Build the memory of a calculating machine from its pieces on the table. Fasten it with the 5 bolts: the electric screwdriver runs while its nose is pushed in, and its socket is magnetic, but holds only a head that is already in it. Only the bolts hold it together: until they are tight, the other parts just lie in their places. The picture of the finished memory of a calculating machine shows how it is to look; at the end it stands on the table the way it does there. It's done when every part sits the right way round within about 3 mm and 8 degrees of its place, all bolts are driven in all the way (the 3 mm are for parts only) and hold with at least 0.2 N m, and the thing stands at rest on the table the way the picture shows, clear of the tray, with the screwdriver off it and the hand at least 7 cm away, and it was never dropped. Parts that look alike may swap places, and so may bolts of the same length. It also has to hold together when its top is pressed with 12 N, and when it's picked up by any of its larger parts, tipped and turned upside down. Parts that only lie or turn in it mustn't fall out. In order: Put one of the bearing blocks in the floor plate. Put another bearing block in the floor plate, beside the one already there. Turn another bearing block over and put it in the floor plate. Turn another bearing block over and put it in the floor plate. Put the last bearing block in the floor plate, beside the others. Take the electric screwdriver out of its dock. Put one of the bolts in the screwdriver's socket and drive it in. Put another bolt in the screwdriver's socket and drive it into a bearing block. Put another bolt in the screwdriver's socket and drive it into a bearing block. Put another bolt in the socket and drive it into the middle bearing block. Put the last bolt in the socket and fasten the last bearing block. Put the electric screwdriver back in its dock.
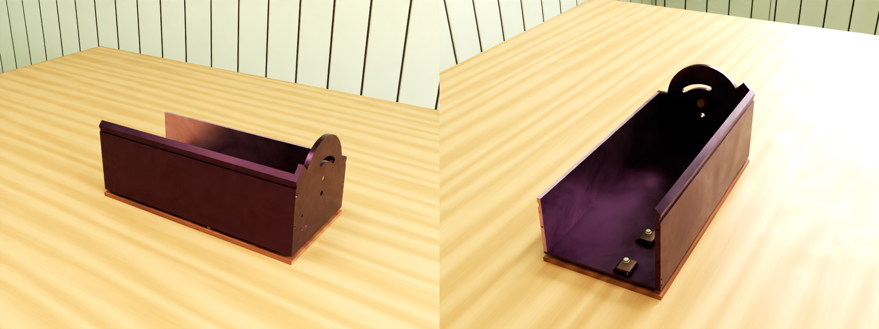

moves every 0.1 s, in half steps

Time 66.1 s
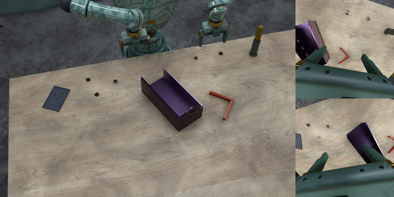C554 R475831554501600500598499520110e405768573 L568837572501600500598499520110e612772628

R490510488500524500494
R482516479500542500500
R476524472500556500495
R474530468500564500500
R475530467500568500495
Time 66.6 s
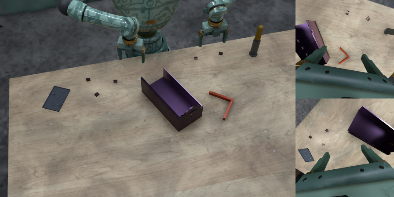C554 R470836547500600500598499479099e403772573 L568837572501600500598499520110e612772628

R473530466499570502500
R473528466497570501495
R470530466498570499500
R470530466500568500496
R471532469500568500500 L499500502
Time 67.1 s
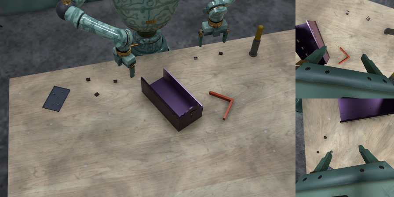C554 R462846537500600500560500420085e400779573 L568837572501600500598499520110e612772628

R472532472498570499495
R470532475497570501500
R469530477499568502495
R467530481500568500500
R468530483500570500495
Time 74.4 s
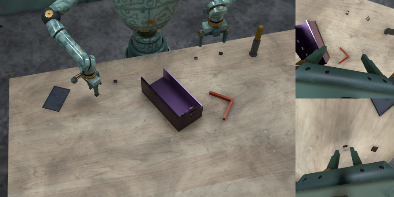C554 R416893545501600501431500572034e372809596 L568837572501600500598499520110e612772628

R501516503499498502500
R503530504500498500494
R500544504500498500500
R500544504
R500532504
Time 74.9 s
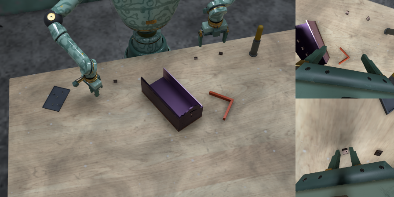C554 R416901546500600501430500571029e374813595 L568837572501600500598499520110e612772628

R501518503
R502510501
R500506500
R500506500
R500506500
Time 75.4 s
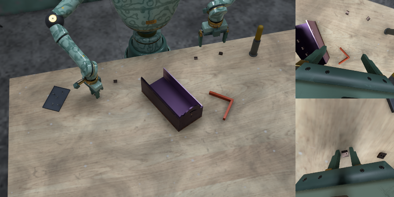C554 R416905546500600500430500571029e375815595 L568837572501600500598499520110e612772628

R500504500
R500504500
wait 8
R500502500
R499498502
hold
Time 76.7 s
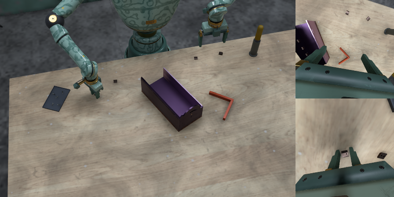C554 R416905546500600501430500571029e375815595 L568838572501600500598499520110e612772628

hold
R500498500500500500497
hold
R500498500500500500497
hold
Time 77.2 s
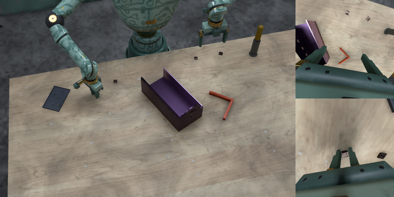C554 R416905546500600501430500571023e375815595 L568837572501600500598499520110e612772628

R500498500500500500497
hold
R500500500500500500497
R499500502
R499500502498498499497
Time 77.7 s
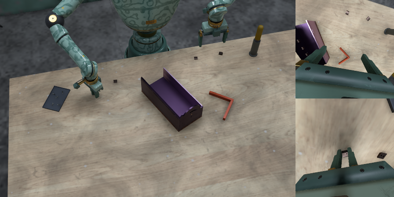C554 R416905546500600500430500571019e375815595 L568837572501600500598499520110e612772628

hold
R499500502500500500500
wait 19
R500500500
hold
hold
hold
hold
hold
hold
hold
hold
hold
R500500500500500500490
R500488500
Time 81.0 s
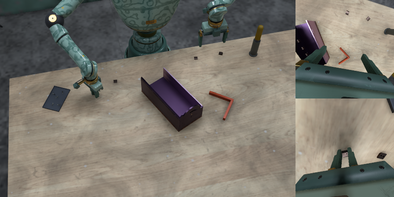C554 R416905546501600500429500571019e375815595 L568837572501600500598499520110e612772628

R501472498
R509454500500490500500
R522442505500476500500
R538446509500460500500
R552460509502444501500
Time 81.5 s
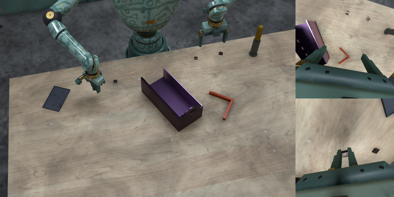C554 R420893547500600500419501558018e373810595 L568837572501600500598499520110e612772628

R560472511502434501500
R561474509500430500500
R562474510500430500500e525484470
R562474510501430498500
R561474509501432498500
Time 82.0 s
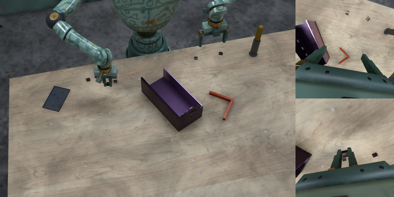C554 R437886549500600500400500498018e380807587 L568838572501600500598499520110e612772628

R561474509500432500500
R561474509500430500500
R561476509500430500500
R562478512500432500500
R562478512500432500500
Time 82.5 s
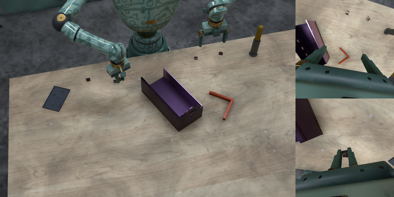C554 R454880551500600500421500439018e390803579 L568837572501600500598499520110e612772628

R562476510501430498500
R562474510501430498500
R562472512500432500500
R561474513500432500500
R562476512500430500500
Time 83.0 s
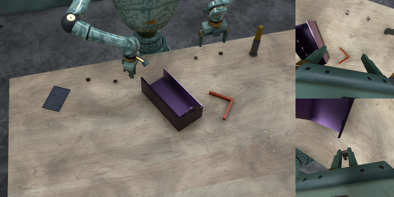C554 R470873554500600500474500404018e402798572 L568837572501600500598499520110e612772628

R560476511500430500500
R560478511500432500500
R562482512501432498500
R560500511501434498500
R554522510500438500500
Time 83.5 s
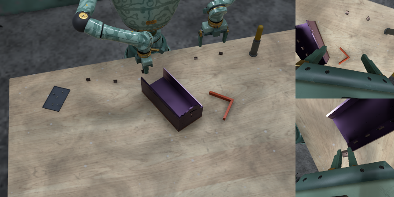C554 R487870557500600500536500407018e417793568 L568837572501600500598499520110e612772628

R539550507498452499500
R527574505498470499500
R515584501499486497500
R505584498
R501570498498500499500
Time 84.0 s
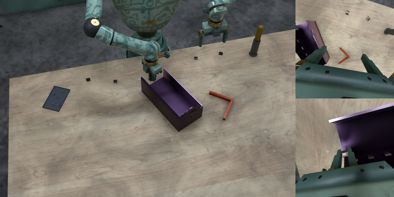C554 R493888558500600500559500419018e427804569 L568837572501600500598499520110e612772628

R499548502
R497524501
R497508501500500500500
hold
hold
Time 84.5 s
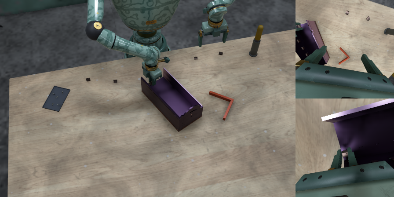C554 R493895558500600500559500419018e428808570 L568837572501600500598499520110e612772628

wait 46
R500500500
R497512501
R496524503
R497524501
R500518500
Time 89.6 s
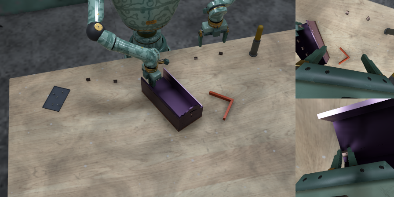C554 R493898558500600500559500419018e429810570 L568838572501600500598499520110e612772628

R500512500
R497508501
R499504502
R500504500
hold
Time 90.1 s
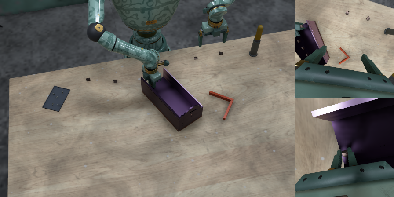C554 R493901558500600499559499419018e429812571 L568837572501600500598499520110e612772628

hold
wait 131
R499498502
hold
R500498500500502500515
R500498500500502500508
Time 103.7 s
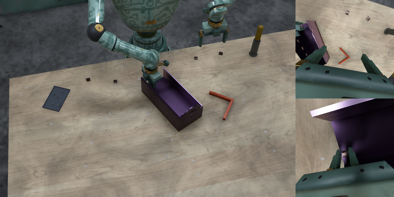C554 R493901558500600499559499419031e429812571 L568837572501600500598499520110e612772628

L499498502500500500496
R499490502 L503506506500508500500
R500476500 L508516515500522500491
R500452500 L517530529500538500500
R498426499 L522540541500550500491
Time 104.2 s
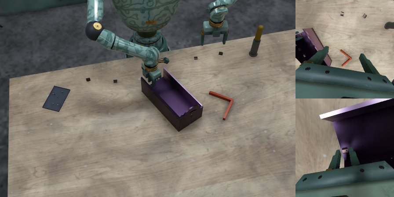C554 R493894558500600499558499419026e428808570 L570842576501600500600499500088e615775631

R498406499 L529548549500560500500
R498396499 L533554553500566500490
R501400503 L535556554500568500500
R502410501 L533554553500570500491
R502432501 L532554551500570500500
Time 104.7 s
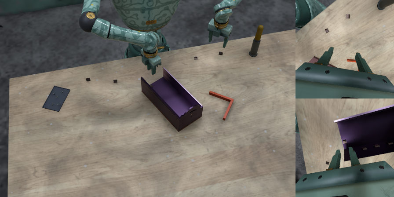C554 R493869558501600499558499419026e423793567 L579857589501600499581499442069e622786645

R499456502 L532554551500570500490
R499478502 L531554552500570500500
R500490500 L530554551500570500490
L531554550500568500500
L531554550500568500491
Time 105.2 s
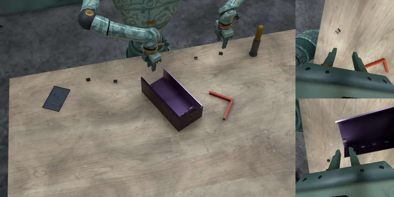C554 R493864558500600499558499419026e423789567 L586870601500600499537499407049e625792659

R499500502 L531554550498570499500
L531554550498570499494
L528558546500562500500
L522564541501552498500
L513558527500534500500
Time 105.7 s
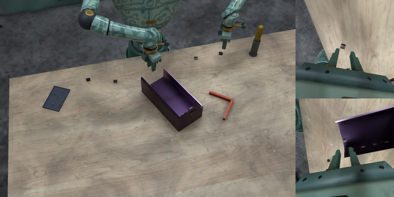C554 R493865558500600499558499419026e423789567 L593888615500600499476499403034e625795669

L505544512500516500500e499504488
L501526503
L500510500
hold
hold
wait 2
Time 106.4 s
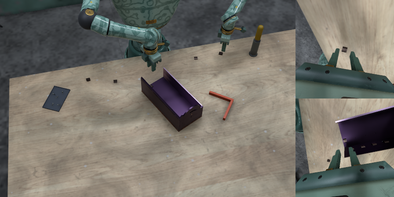C554 R493865558500600499558499419026e423788567 L593893615500600499472499404034e625796667

hold
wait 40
L500502500498500499503
L500514500498502499500
L498528499500502500492
L496540498500504500500
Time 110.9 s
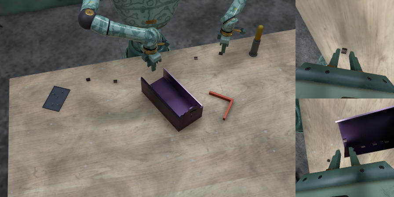C554 R493865558500600499558499419026e423788567 L593897615500600498471498404029e625797665

L496544500
L497536501
L501522503
L500512504
L501506503
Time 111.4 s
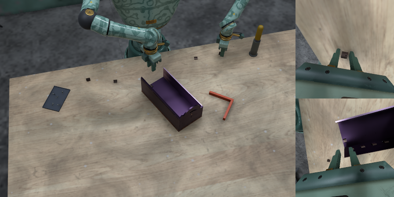C554 R493865558500600499558499419026e423788567 L593904615500600498470498405029e624801661

L500504500
L500504500
L499504502
L499506502
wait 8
L499502502
L499498502
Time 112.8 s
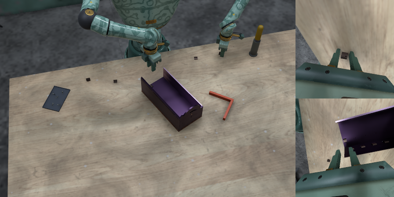C554 R493865558500600499558499419026e423788567 L593905615500600499470499405029e624801660

hold
hold
L500498500
L500498500500500500497
hold
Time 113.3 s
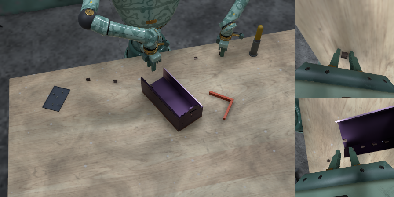C554 R493865558500600499558499419026e423788567 L593904615500600498470498405026e624801661

L500500500500500500497
hold
L500498500500500500497
L499498502
L499500502500500500497
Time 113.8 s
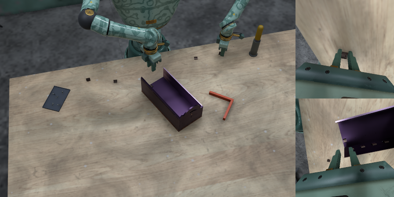C554 R493865558500600499558499419026e423788567 L593904615500600498470498405020e624801661

hold
hold
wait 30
L500492500500500500491
L499482497500500500491
L498464490500498500491
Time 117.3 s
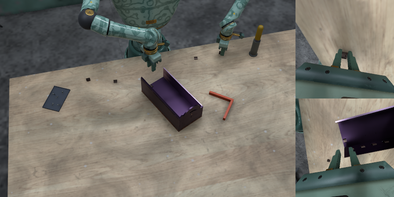C554 R493865558500600499558499419026e423788567 L593903615500600498470498405019e624800661

L495448479500494500500
L485444463500484500500
L473456443500472500500
L463466427500464500500e491498435
L460470421500458500500
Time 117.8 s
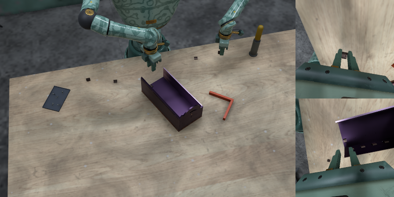C554 R493865558500600499558499419026e423788567 L588891603500600498489498401019e624798655

L456466419500454500500
L451466421500450500500
L447466425500448500500
L441468431500448500500
L438470441498448499500
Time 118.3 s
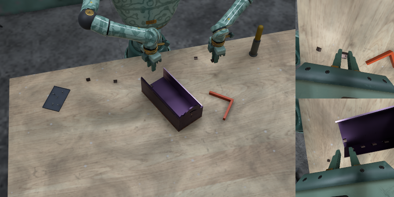C554 R493865558500600499558499419026e423788567 L575882583501600499534499406019e617797635

L436470449498446499500e464482434
L438470459499446502500
L441470467499450502500
L450476474500458500500
L464484482500470500500
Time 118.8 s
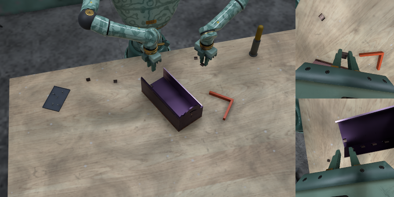C554 R493865558500600499558499419026e423789567 L561875572501600499570498429019e608793620

L480490490499482502500
hold
L497498501
hold
hold
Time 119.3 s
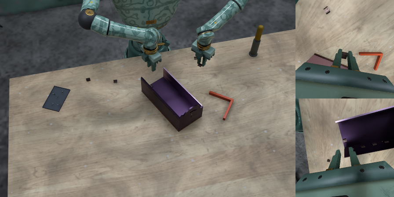C554 R493865558500600499558499419026e423789567 L557874570501600498578498437019e606792618

L502500501501500498500
hold
hold
B500498498
B503489487
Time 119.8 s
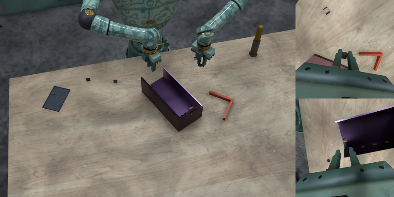C554 R492865558500600499558500419026e423789567 L557874570501600499577498437019e606792617

L497498501 B506476469
B508463453
B510454443
B511451440
B510455444
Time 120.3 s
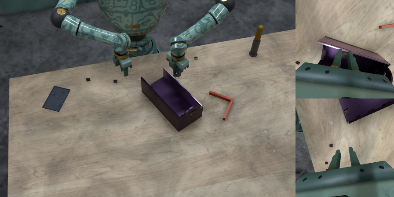C554 R454865551500600500544499410026e387788572 L520874552501600499566498425019e576792590

B507465456
B505478473
hold
hold
hold
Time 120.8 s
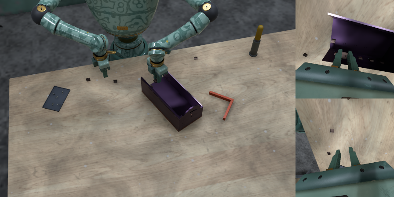C554 R434865550500600499536499407026e369789577 L500874545501600499559498419019e559792578

hold
hold
hold
hold
hold
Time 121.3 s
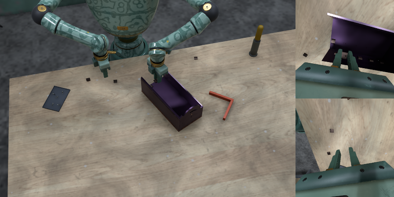C554 R434865550500600499536499407026e369789577 L500874545501600499559498419019e559792578

hold
hold
hold
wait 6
L500506502
L500516502
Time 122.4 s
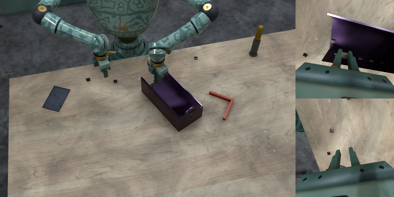C554 R434865550500600499536499407026e369789577 L500874545501600498559498419019e559793579

L500534502
L500552500
L500564500
L502566502
L502556502
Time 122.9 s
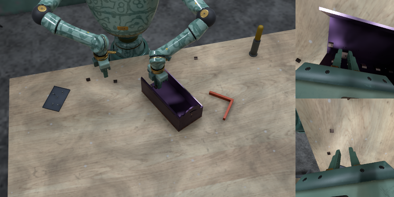C554 R434865550500600499536499407026e369789577 L500888545501600499559498419019e557801578

L500538500
L500520498
L502508500
hold
hold
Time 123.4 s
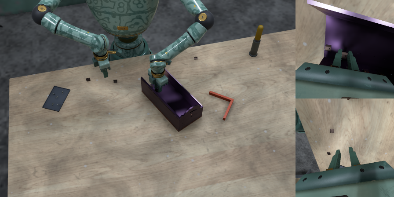C554 R434865550500600499536499407026e369789577 L500894545501600498559498419019e555805578

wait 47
L500500500
L500512500
L502526500
L502528502
L500520502
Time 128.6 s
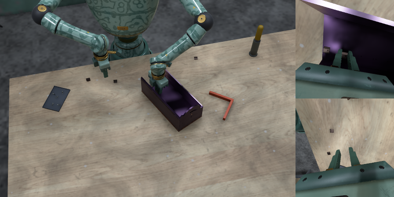C554 R434865550500600499536499407026e369789577 L501898545501600499559498419019e555807578

L498512502
L500508502
L502506500
L502506500
hold
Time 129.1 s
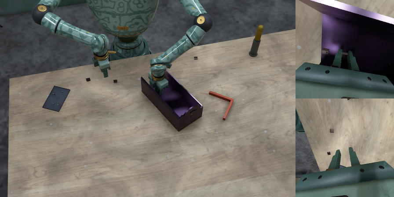C554 R434865550500600499536499407026e369788577 L501901546501600499559498419019e554809578

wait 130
L500502500
L500500500
hold
L500498500
L500498500500498500514
L500500500500498500509
hold
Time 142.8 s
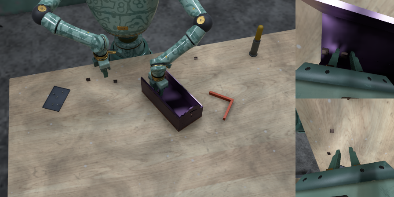C554 R434865550500600499536499407026e369789577 L501901545501600499560498420033e554808578

hold
L500498502
hold
hold
hold
R495504505500500500504 L502490500
